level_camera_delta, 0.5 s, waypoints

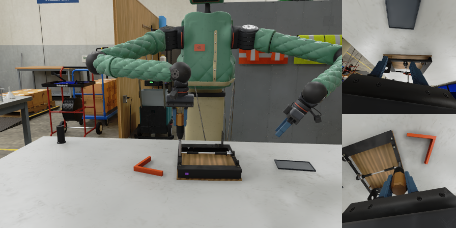R 37 282 1122, 0 100 3, -99 0 10, 30. L 456 322 1127, -53 82 20, -36 -1 -93, 60. Camera 475, 0 21 98, 100 0 0

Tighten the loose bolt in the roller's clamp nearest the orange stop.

R501504501499500500490 L500500500
